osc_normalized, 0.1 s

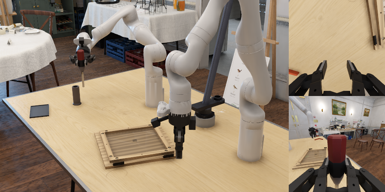R 401 -466 267, 50 86 -10, 87 -50 1, 32. L 419 320 151, 0 0 -100, -64 -77 0, 52. Camera 1166 1222 821, -52 -77 -37, -83 56 -2

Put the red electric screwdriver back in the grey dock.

[-0.021, -0.154, 0.030, 0.018, -0.006, -0.059, 1.00, 0.000, 0.000, 0.000, 0.000, 0.000, 0.000, -0.21]
